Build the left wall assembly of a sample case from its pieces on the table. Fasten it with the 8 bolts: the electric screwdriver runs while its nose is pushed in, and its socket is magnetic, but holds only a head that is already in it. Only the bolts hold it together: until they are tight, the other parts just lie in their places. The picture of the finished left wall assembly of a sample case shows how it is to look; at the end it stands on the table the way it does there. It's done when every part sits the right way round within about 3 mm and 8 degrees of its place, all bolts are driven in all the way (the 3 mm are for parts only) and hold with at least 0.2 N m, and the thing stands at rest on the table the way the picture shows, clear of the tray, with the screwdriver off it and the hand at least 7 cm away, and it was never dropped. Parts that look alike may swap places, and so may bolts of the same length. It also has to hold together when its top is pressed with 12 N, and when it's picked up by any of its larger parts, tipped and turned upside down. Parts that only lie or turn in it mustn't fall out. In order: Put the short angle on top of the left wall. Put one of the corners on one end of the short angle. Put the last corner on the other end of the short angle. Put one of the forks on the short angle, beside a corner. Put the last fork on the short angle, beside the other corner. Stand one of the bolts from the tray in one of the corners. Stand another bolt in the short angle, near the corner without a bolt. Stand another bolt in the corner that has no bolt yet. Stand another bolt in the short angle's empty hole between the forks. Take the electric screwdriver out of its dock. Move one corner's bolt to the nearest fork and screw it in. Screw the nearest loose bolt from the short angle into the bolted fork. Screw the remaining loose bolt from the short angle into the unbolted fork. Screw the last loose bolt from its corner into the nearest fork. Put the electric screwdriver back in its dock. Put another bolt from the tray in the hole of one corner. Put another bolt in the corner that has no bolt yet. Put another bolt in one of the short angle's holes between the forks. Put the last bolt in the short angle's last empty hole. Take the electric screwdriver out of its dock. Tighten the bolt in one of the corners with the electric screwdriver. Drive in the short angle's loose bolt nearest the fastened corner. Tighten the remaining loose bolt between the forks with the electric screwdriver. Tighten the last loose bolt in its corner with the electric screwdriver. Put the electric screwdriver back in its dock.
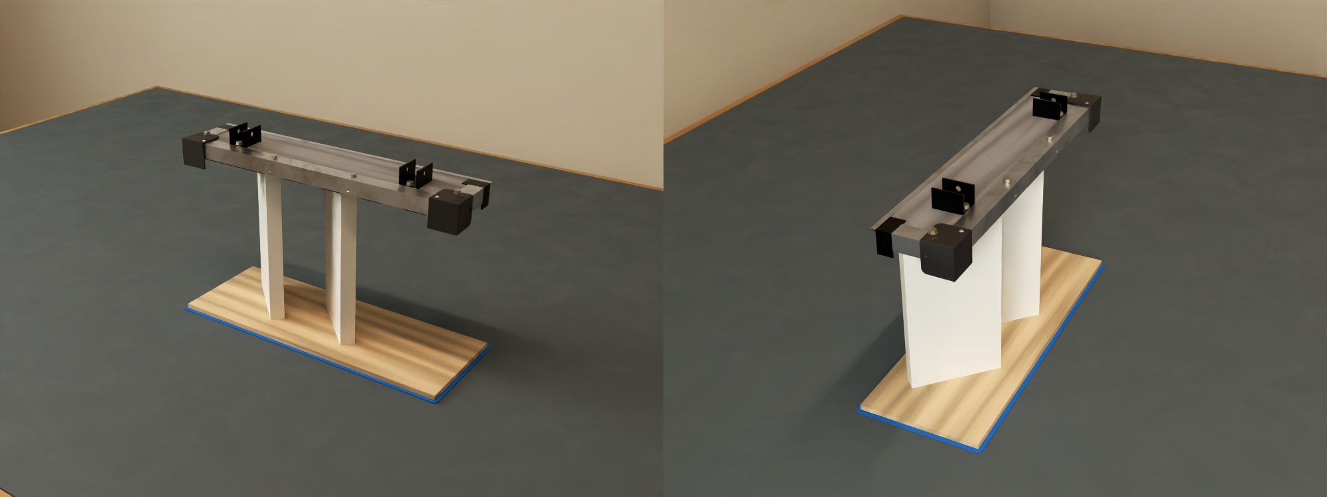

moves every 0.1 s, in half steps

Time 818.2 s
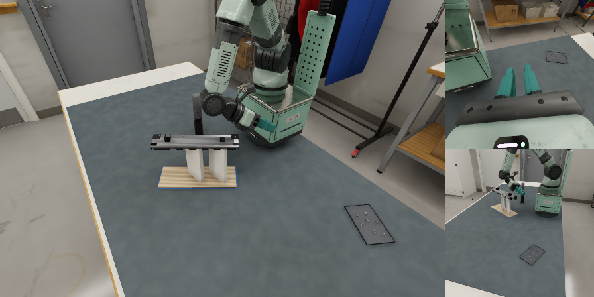C540 R544620420585550516533473410022e518518439

R536508492485442511500
R533512492485444508500
R533512489485444508500
R533512489484442506500
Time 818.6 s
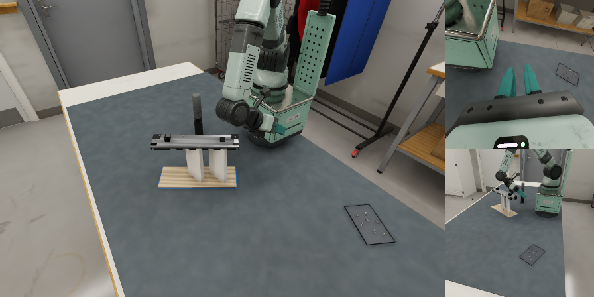C540 R551622418570558543568467434022e526519434

R533514486483442508500e554506473
R532516485484444506500
R534518480483442505500
R532520479483442505500
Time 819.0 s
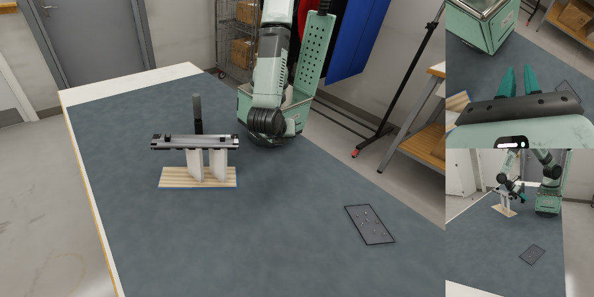C540 R558625414546566559589464471022e537521429

R532522476483442505500
R534524472484444503500
R534526469483444502500
R531526469483444502500
